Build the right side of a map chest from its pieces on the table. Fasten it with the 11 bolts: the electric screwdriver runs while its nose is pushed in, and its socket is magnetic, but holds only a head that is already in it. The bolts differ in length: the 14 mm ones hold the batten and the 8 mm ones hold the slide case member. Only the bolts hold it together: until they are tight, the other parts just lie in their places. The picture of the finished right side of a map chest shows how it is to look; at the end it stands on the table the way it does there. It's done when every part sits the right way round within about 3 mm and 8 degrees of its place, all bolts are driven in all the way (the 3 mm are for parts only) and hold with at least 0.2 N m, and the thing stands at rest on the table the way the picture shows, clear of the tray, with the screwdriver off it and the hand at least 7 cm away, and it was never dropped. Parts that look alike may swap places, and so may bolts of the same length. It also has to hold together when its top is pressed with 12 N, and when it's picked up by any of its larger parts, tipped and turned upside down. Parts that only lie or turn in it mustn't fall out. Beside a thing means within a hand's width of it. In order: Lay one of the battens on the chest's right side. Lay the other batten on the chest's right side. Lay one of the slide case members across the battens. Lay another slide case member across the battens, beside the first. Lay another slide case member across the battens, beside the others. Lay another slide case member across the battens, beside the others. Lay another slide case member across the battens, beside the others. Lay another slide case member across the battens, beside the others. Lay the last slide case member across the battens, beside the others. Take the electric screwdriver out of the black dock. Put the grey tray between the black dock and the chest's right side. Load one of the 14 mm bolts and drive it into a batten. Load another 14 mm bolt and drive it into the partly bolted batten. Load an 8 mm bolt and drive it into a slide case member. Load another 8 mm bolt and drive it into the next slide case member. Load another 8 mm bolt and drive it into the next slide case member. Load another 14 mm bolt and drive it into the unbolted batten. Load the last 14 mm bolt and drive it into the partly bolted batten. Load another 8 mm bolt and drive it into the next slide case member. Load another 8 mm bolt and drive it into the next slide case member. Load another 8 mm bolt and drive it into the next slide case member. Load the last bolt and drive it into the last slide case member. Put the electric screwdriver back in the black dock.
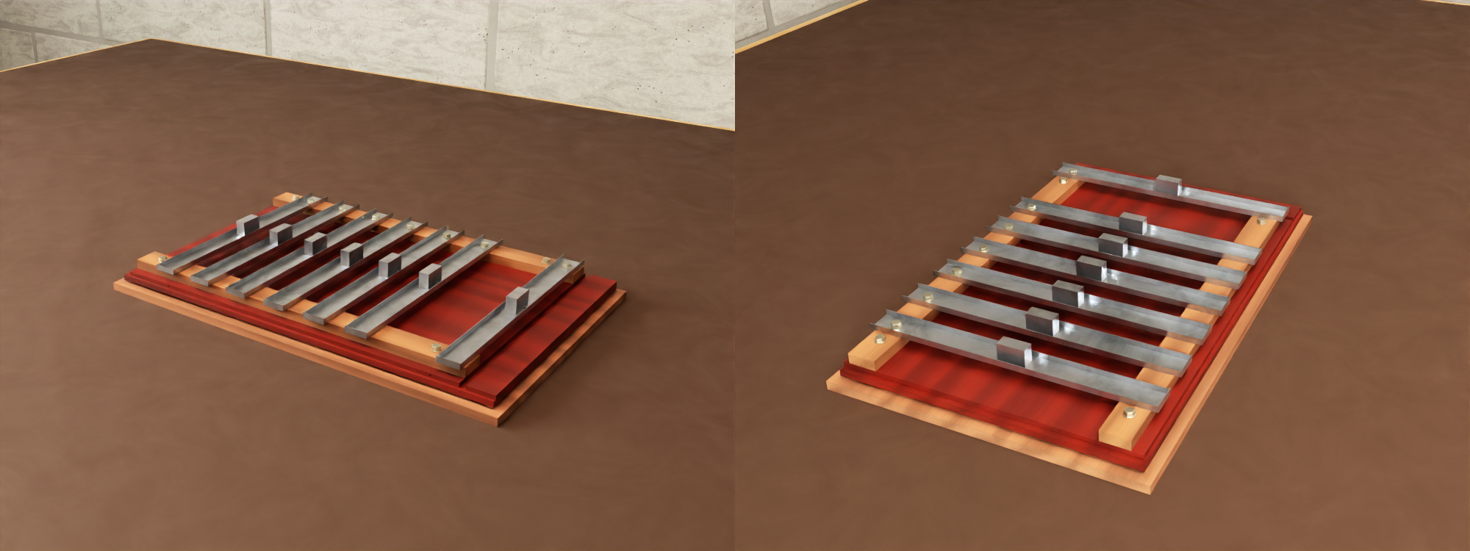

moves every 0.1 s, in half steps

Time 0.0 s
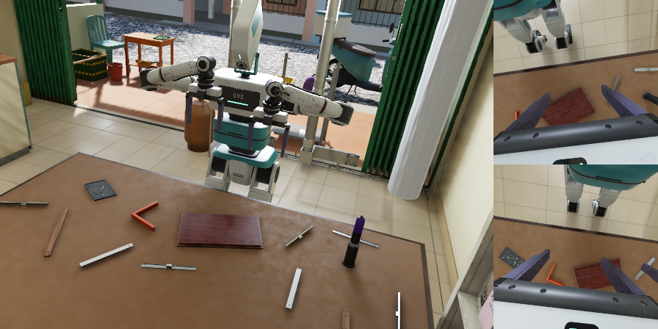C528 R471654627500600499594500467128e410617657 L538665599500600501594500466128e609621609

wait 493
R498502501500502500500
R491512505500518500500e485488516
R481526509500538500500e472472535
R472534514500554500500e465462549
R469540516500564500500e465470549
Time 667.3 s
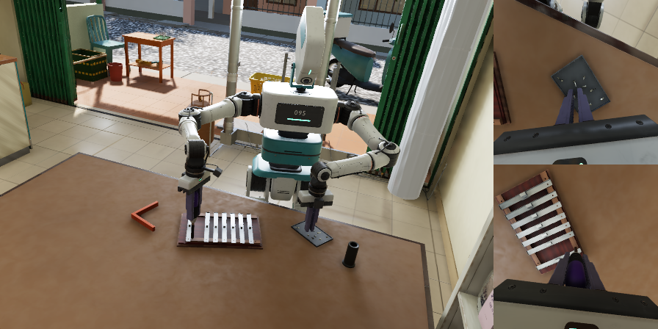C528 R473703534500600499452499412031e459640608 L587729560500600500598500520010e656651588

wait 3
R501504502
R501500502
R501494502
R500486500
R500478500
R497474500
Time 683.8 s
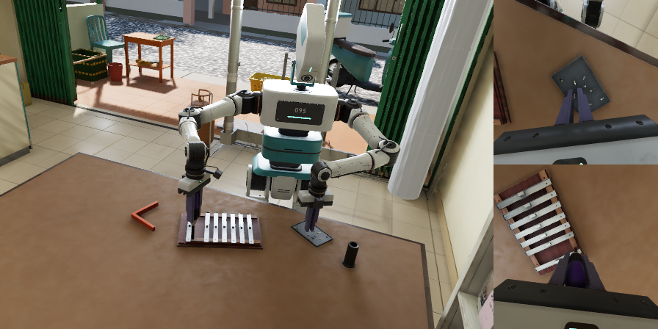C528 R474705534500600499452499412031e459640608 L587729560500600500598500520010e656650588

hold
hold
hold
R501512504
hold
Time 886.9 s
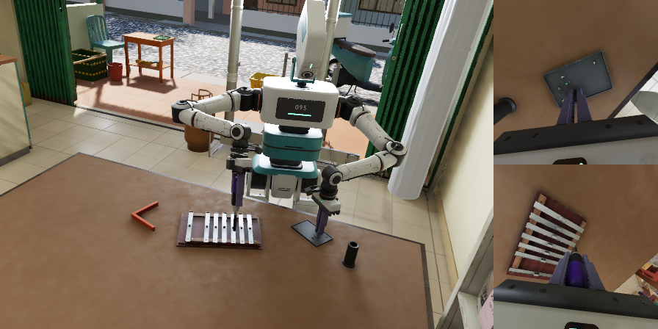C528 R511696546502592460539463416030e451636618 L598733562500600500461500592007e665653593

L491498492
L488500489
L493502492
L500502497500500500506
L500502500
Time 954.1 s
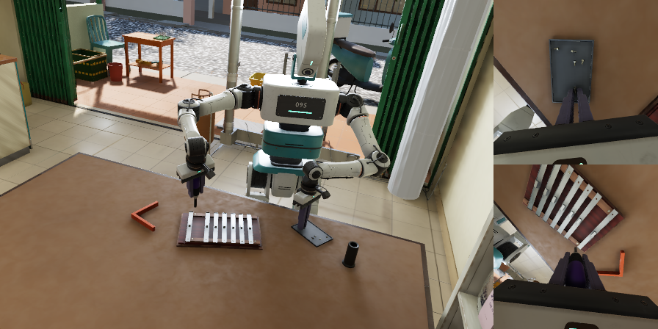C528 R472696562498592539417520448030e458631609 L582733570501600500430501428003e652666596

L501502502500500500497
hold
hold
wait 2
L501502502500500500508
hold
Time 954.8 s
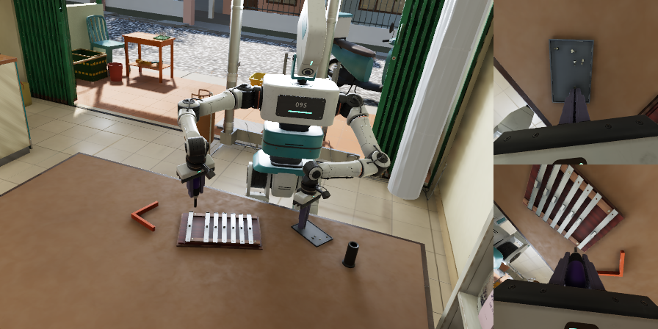C528 R472696562498592539417520448030e458631609 L582733570500600500430500428002e652666596

hold
hold
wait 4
R500494500 L501496502502500499490
R503480500e498484501 L500476500
R514466501499502498500e498472501 L499454498500504503500
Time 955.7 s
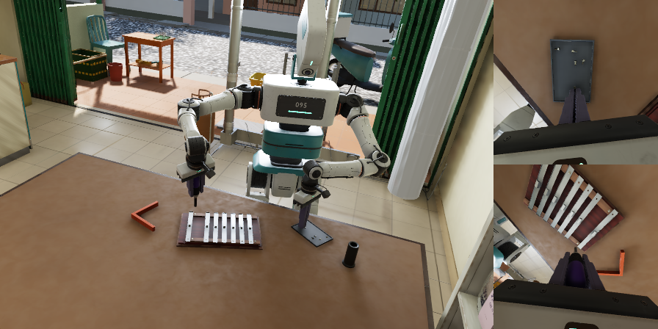C528 R472695562498592539417520448030e458630609 L582731570501600500430501428002e652665595

R545466500493508495500e494468505 L499446496498524510500
R576478503491516492500 L499454493497544515500e534480497
R593488504489520491500e492492509 L496474493497558521500
R598488503490522488500 L496490493494566524500e546500510
R600484503488524486500e495492507 L495494491490566528500
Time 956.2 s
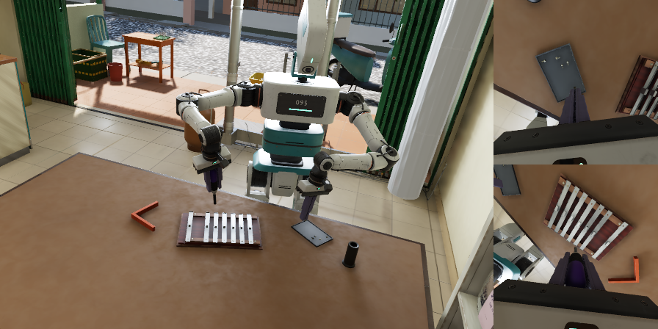C528 R489689562507595532412521457030e456626611 L581721568488599500410489457002e661659596

R600488506491524487500 L495498494487566527500
R600484503491524487500 L495492491483566526500
R599488504490522485500 L495494494480564526500
R598490503491522484500 L496496493477562525500
R599488501493524485500 L498494491473562526500
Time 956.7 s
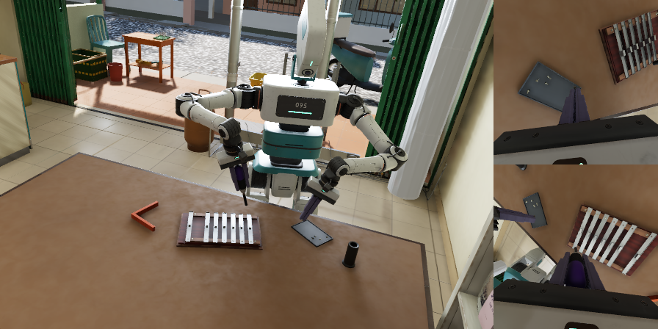C528 R519686564526595517408530476030e456627611 L580720566462592500411463526002e672661601

R602486502494524484500 L498494494470562526500
R603484503493522482500 L498494494467560526500
R600484503493522482500 L496494493464558526500
R598486503496520483500 L496492490461556526500
R594490501497520484500 L498492491459554525500
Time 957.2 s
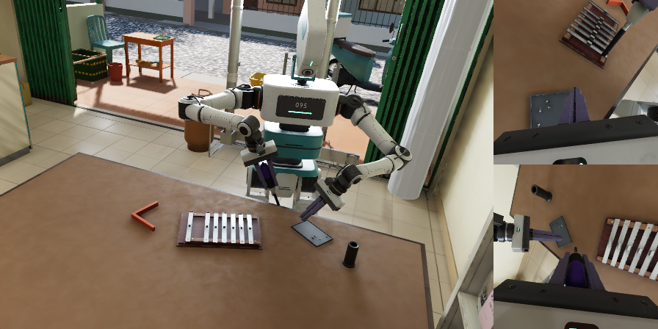C528 R547683564542590505410543494030e459628608 L579718564440580501451463579002e679663608

R586500502497518484500 L496492493457552527500
R562514502496510490500 L498494494456548525500
R540526500498504494500 L498494494456544522500
R523526499 L498494494462534520500
R511520498 L499496496471526515500
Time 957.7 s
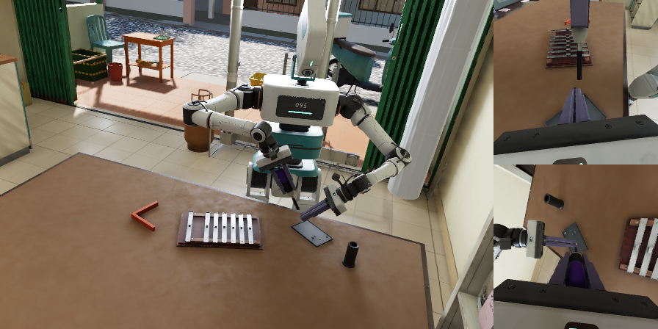C528 R562687564550587499413550501030e464632603 L578716562424565501496493600002e682668615

R506510498500500500500
L500500500496504501500
L498500501
hold
hold
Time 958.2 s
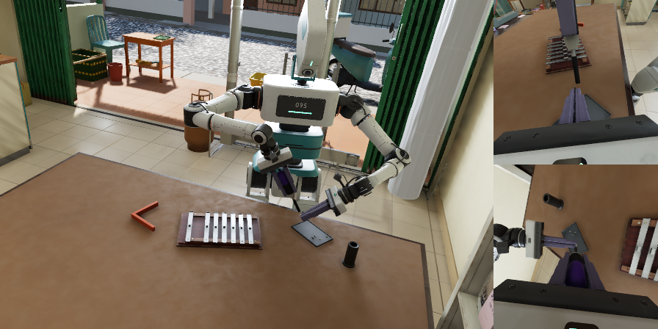C528 R563689564550587499413550501030e465632603 L578716562422563501502500600002e682669615

hold
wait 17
R500500497
R501502492
R501504489
R502506490
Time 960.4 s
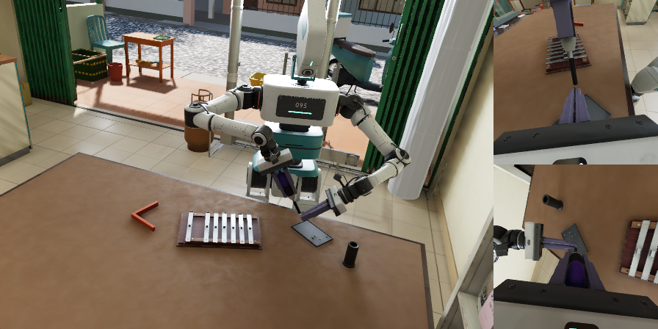C528 R563690562550587499413550501030e465633602 L578716562422563501502500600002e682669615

R503506495
R503506497
R503504497493490498500
R503504497483470499500
R502502499476456500500
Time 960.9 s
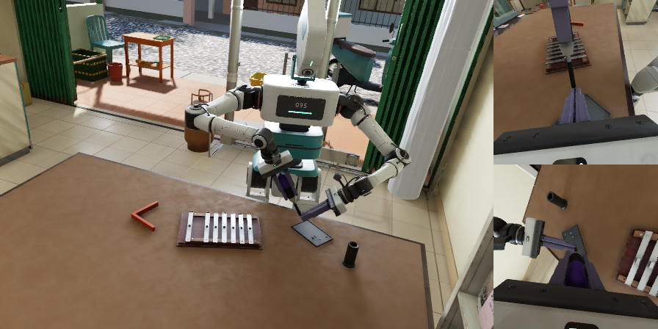C528 R564691561550586499415550484030e466634602 L578716562422563501502500600002e682669615

R500502503472452501500 L500498500
R498502504472454501500
R500500506473454500500
R502500506474452501500
R505500503473452502500
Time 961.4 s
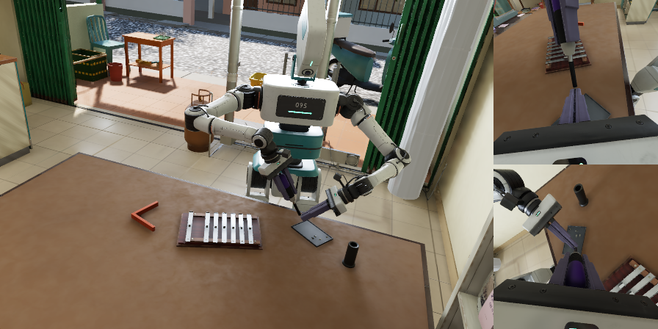C528 R564691562550587499433538437030e466636602 L578716562422563501502500600002e682669615

R506498500472454501500
R506498498473454500500e503498497
R502498496473452500500
R500500497473452500500
R499502498479464500500
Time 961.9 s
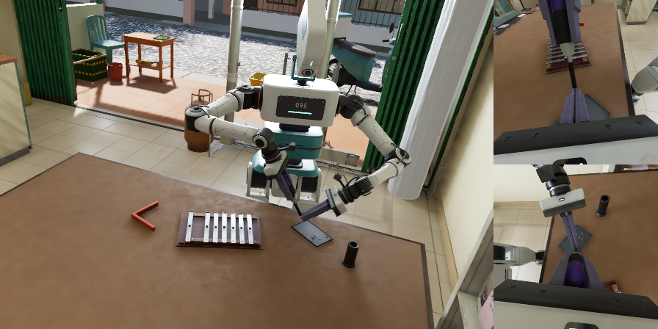C528 R565691562550586499468518407030e467636602 L578716562422563501502500600001e682669615

R500502500489484499500
R500502500506514500500
R500500500525546502500
R502500499537564500500
R502500499540570500500
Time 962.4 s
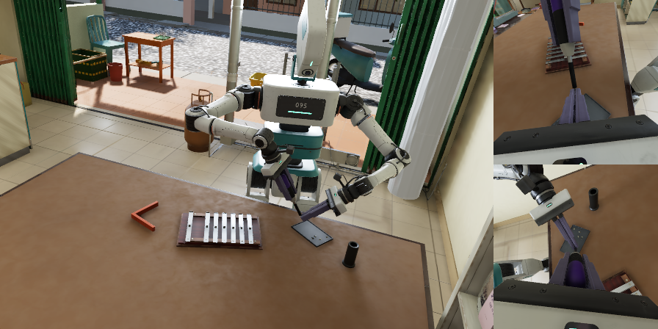C528 R565691562550586499442533426030e467636602 L578716562422563501502500600002e682669615

R500500500541572499500
R500500500541572499500
R502502499541572499500e502488499
R502502499540572500500
R500500500528550499500
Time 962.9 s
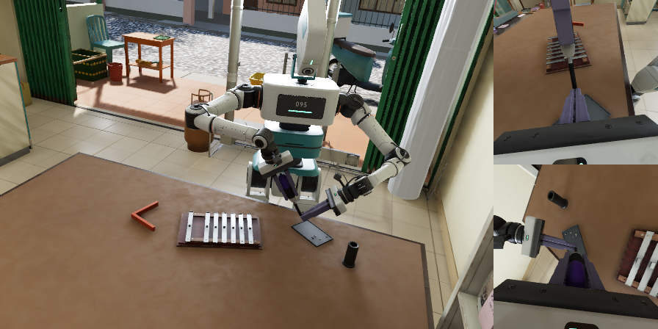C528 R565692562550586499414550493030e466634602 L578716562422563501502500600001e682668615

R500500500506510500500
R500498500494490500500
R498496501494492500500
R498494501
hold
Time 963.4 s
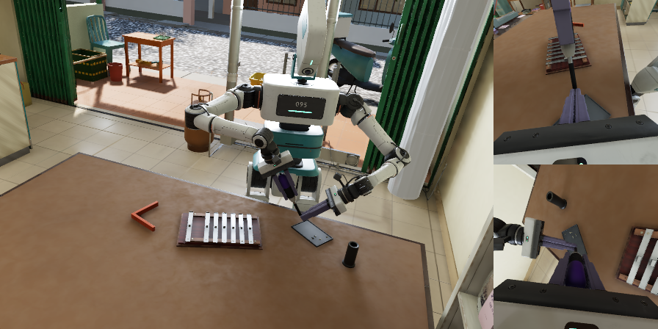C528 R564691562550586499414550491030e466634602 L578716562422562501502500600001e682668615

hold
L503502500500500500500
hold
hold
hold
R497496500
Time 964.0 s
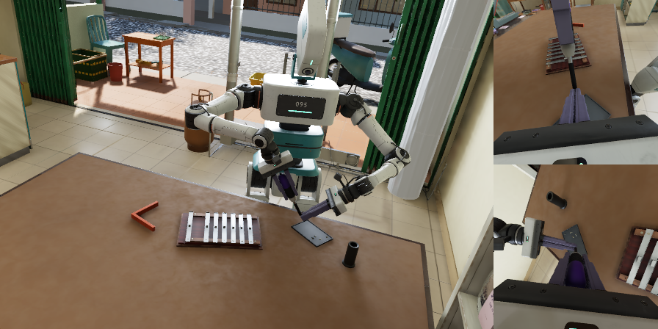C528 R564691562550586499414550491030e466634602 L578716562422562501502501600001e682668616

hold
hold
hold
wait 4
R500498500
R502502499
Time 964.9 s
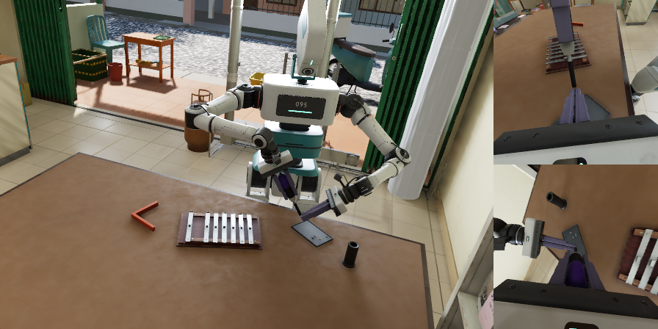C528 R564691562550586499414550491030e466634602 L578716562422562501502500600002e682668616

R503506500
hold
hold
hold
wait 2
R500498503506506500500
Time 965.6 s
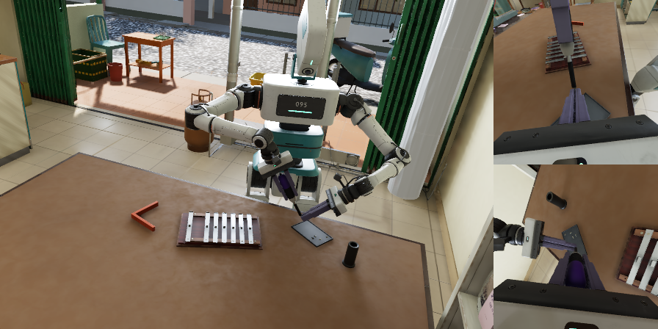C528 R564692562550586499414550491030e466634602 L578717562422563501502500600002e682668616

R497496503510516499500
R496496501503502500500
R498500501486474502500
R502502499474458501500
R502502499472454501500
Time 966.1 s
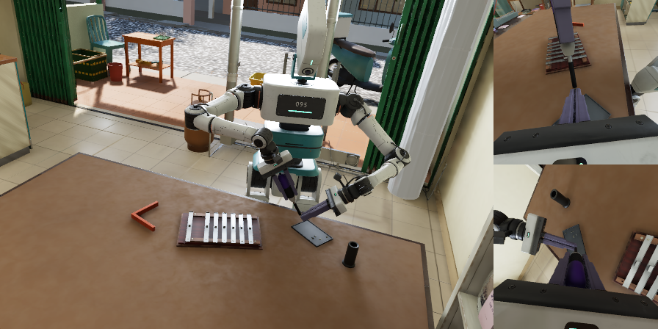C528 R564691562551586499415550482030e466635602 L578716562422562501502500600002e682668616

R500500497473454502500
R503500497473454502500
R503498500472452501500
R501496502472452501500
R501498504472454501500
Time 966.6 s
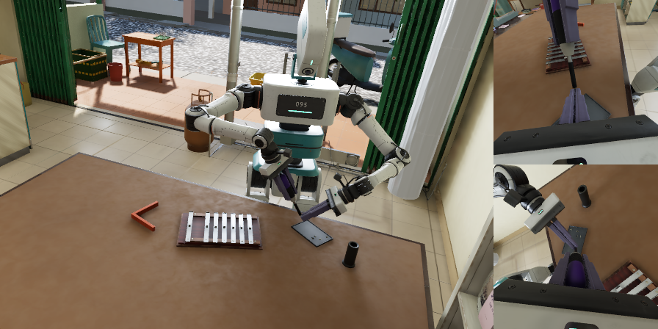C528 R564691562550586499437536432030e467636602 L578716562422563501502500600002e682668616

R501500504472454501500
R498500504473454500500
R496502501474454501500
R497502500480464501500
R502502499
